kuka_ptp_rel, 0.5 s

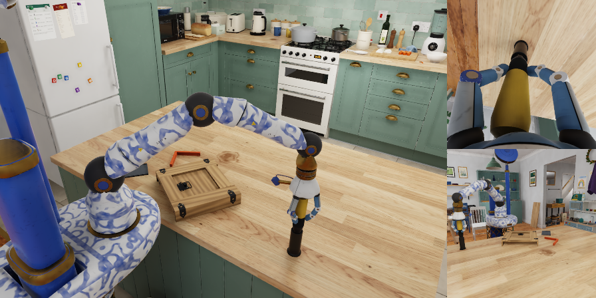R joints 42 52 -16 65 11 63 -44, 430 -464 158, -3 -5 -100, 98 -21 -2, 29, tips 0 -32 146, 18 7 146, -15 6 145. Torso joints 534. Base. Camera -385 -744 868, 71 51 -49, 58 -81 0

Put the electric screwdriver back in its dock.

PTP_REL {A1 0.01, A2 -0.01, A3 0.01, A4 0.15, A5 0.01, A6 -0.15, A7 -0.03}
GRIP(31.5)
SET_thumb({thumb_x 0.0, thumb_y -37.2, thumb_z 19.6})
SET_index({index_x 29.2, index_y 24.0, index_z 23.1})
SET_middle({middle_x -26.8, middle_y 21.4, middle_z 23.0})
